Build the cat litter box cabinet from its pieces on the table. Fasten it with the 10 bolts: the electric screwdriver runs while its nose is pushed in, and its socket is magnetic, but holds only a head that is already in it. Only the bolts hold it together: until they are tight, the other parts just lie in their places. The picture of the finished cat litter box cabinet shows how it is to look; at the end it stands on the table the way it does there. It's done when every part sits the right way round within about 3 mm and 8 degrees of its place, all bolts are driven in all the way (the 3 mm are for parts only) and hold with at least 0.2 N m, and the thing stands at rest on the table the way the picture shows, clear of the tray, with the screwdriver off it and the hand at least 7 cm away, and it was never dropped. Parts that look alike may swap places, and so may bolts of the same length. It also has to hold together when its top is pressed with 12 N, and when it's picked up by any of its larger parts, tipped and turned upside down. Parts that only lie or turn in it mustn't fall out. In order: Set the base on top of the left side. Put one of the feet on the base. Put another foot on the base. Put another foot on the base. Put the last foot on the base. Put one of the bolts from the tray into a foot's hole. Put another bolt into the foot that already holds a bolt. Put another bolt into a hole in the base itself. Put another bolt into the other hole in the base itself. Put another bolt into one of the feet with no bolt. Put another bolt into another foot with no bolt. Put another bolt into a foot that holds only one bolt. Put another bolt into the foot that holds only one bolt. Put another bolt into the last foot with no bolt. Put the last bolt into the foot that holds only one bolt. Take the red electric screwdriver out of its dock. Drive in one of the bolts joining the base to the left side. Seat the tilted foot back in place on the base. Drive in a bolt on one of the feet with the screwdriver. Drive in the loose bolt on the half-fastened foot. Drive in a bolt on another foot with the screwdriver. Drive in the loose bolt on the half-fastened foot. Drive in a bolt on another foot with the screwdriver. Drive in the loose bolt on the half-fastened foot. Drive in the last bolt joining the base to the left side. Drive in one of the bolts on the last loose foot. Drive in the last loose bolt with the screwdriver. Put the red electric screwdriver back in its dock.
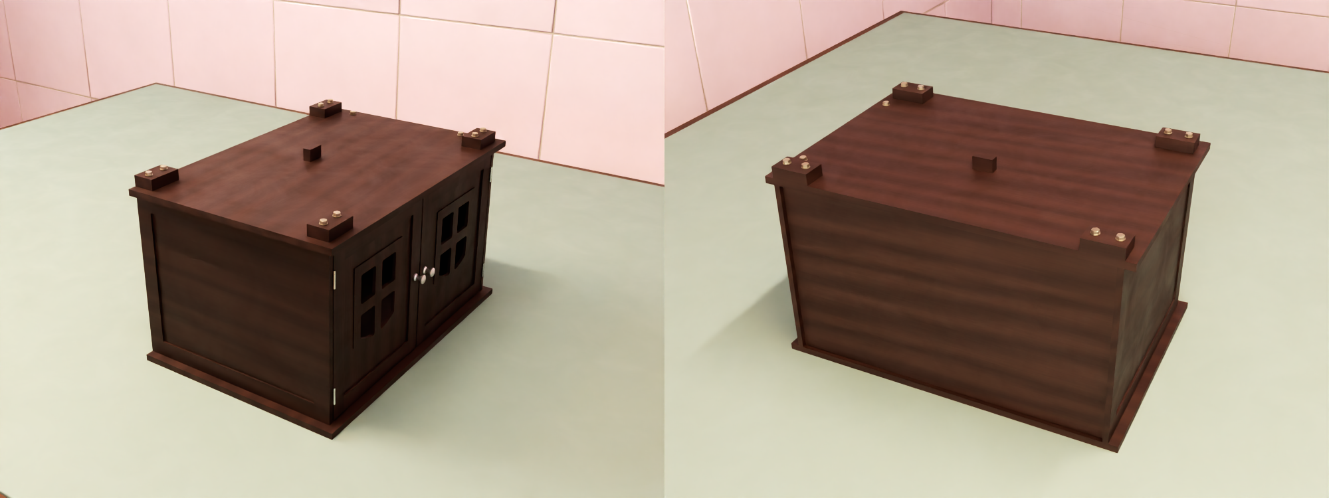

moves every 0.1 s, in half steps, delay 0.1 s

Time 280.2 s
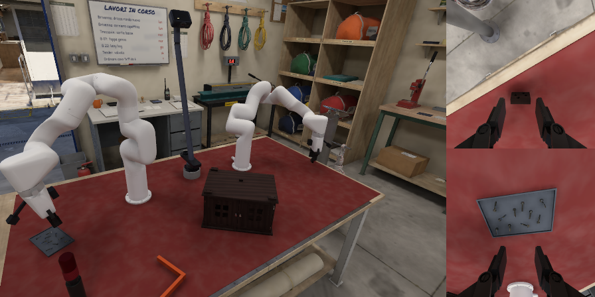C524 R341667437513598516423500564045e390548495 L660679624500600501503501400047e566575646

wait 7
L500500500500502500500
L500498500498508499500
L499498502499514497500
L496498502501528496500
L497498498502544494500
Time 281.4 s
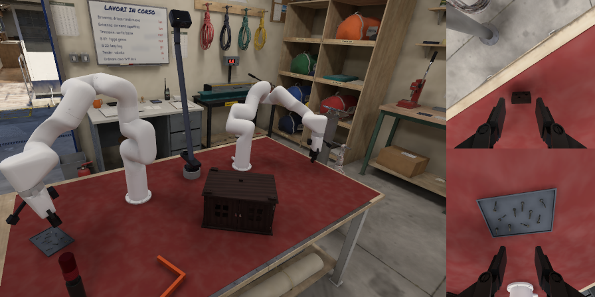C524 R341667437513598516423500564045e390548495 L660679624502600500492500400047e565575647

L497496501503556492500
L497498501504562491500
L497498501505566489500
L496498499507570490500
